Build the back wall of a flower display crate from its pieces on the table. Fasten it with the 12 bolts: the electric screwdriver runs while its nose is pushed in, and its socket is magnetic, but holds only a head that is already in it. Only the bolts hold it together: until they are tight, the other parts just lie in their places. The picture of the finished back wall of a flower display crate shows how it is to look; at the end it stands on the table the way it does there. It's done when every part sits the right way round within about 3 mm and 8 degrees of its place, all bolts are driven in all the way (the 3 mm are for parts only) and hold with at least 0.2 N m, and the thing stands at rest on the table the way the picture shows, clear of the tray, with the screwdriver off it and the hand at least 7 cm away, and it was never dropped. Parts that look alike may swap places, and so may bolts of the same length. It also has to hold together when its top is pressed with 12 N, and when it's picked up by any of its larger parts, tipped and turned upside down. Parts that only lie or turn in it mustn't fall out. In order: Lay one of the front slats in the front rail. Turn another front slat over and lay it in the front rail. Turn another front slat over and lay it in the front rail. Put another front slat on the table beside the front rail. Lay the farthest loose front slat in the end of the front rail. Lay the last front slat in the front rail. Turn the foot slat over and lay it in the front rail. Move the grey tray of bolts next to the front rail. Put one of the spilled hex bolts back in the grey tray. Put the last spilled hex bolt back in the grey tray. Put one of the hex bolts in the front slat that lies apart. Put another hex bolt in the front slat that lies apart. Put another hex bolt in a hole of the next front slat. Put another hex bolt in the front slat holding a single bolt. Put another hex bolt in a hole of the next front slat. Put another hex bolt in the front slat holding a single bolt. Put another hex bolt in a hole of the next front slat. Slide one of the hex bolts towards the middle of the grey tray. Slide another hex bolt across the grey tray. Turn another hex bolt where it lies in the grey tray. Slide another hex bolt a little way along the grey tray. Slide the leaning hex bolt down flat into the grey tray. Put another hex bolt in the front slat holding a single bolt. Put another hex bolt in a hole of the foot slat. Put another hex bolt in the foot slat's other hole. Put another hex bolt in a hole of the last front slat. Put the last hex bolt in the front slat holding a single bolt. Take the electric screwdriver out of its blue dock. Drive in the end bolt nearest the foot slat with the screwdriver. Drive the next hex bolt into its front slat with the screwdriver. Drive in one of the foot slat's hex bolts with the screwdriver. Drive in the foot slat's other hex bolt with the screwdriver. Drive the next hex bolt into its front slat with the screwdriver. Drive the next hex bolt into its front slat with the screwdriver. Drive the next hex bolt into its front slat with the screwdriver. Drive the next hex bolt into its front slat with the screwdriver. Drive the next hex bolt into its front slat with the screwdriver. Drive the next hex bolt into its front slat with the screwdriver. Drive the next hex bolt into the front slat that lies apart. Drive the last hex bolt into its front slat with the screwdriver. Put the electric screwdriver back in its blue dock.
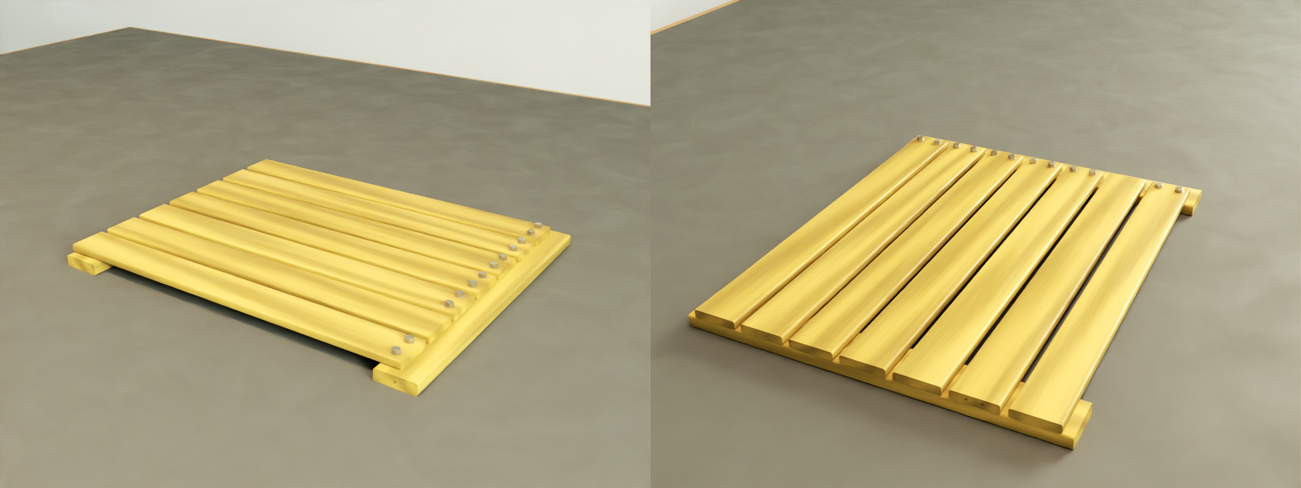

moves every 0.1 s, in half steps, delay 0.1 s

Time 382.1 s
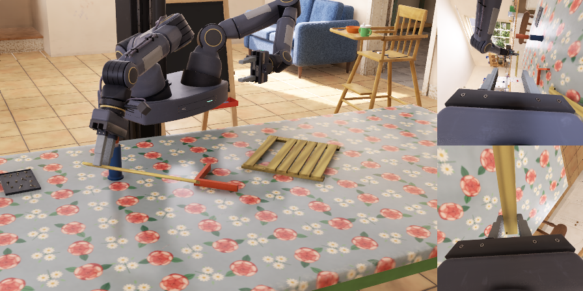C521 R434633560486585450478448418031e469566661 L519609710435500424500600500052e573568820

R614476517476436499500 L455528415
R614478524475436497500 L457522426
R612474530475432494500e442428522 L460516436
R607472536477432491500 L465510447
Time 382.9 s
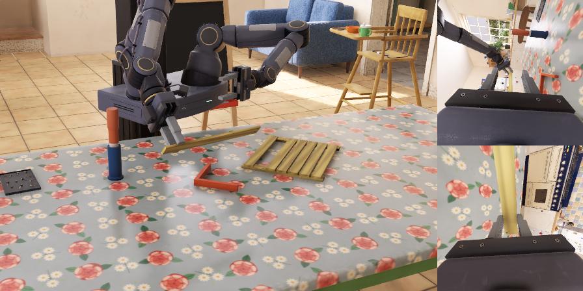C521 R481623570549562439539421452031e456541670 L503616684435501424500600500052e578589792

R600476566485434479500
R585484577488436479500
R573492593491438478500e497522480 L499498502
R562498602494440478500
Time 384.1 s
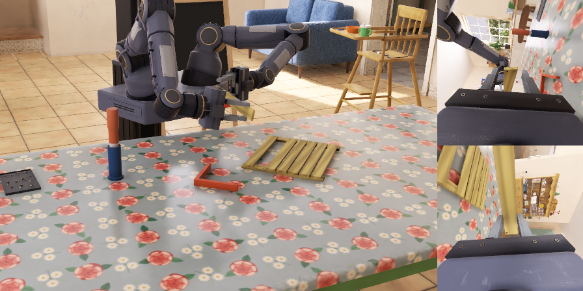C521 R524616629591516539514401507030e457553661 L502617682435501424500600500052e578591791

R523500594511450485500
R519502579510458490500e521540488
R514502552508472493500
R508500533505482496500e500522490
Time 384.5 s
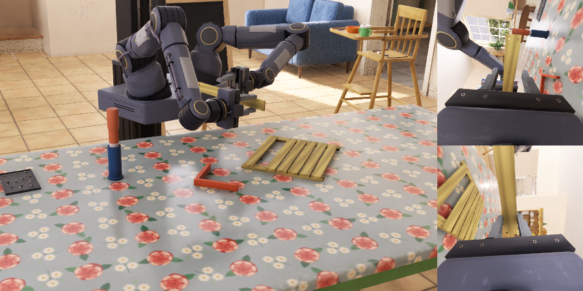C521 R530616649571503570502400503030e463561660 L502617682435500424500600500052e578591791

R503500517
R498500506501498498500
hold
R499498502
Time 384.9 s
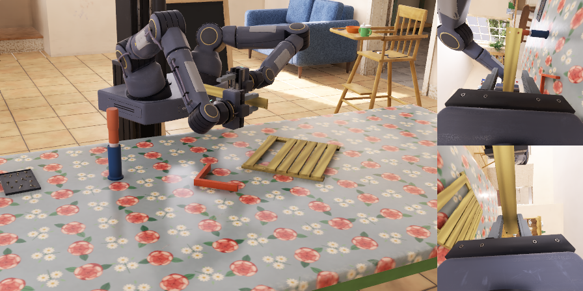C521 R531617653565500576499400500030e463564658 L502617682435500424500600500052e578591791

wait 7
L499498502500500500490
L497498500
L495500496498500499500
L492500494
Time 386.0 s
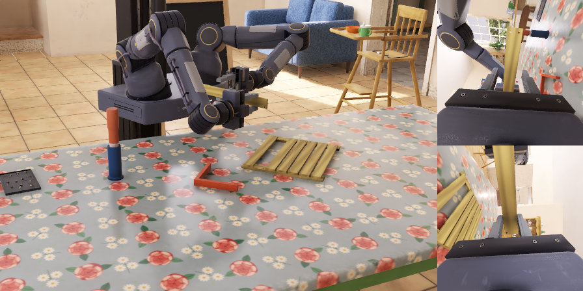C521 R531617653565499576499400500030e463564658 L502617682435500424500600500052e578591791

L489498492
L487498491
L487498491
L492498494
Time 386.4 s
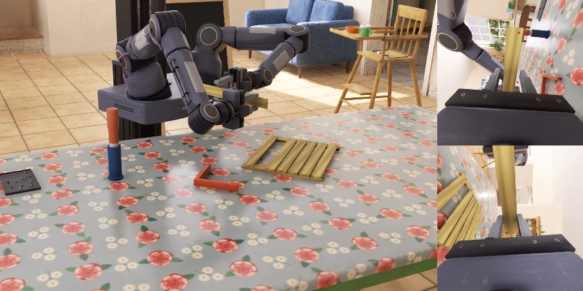C521 R531617653565499576499400500030e463564658 L500617680435500424501600500042e578593788

L495498496
L496498499
hold
hold
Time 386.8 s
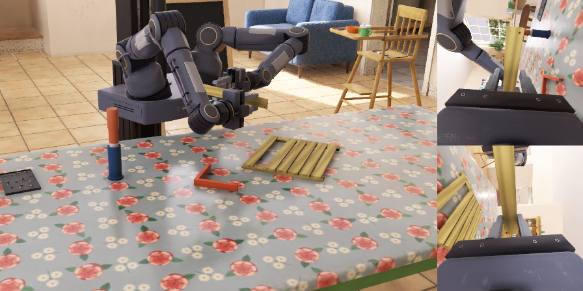C521 R531617653565499576499400500030e463564658 L499616679435500424501600500042e577594787

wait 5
L499500502
hold
hold
L499498502
hold
hold
L499498502500500500479
hold
hold
hold
hold
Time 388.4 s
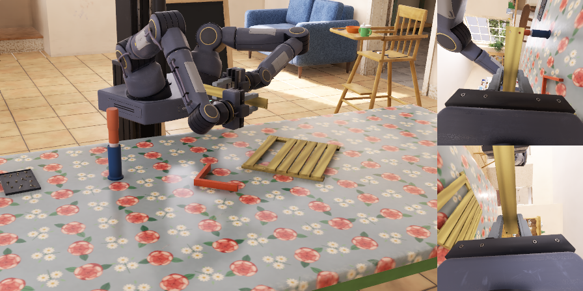C521 R531617653565499576499400500031e463564658 L499617679435500424501600500031e577594787

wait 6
L499498502498500499500
hold
hold
R500498503499498502515
hold
R499500502500500500500
hold
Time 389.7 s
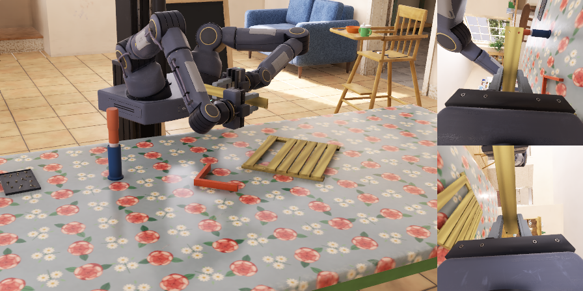C521 R531616653565500576500400500031e464564658 L499617678435500424501600500031e578595787

hold
hold
hold
R497498498
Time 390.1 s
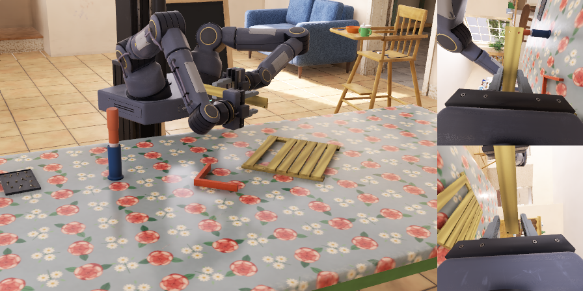C521 R531617653565500576499400500046e463564658 L499617678435500424501600500031e577594787

R490500490
R479500477e477516483
R470498466e463520476
R467498464
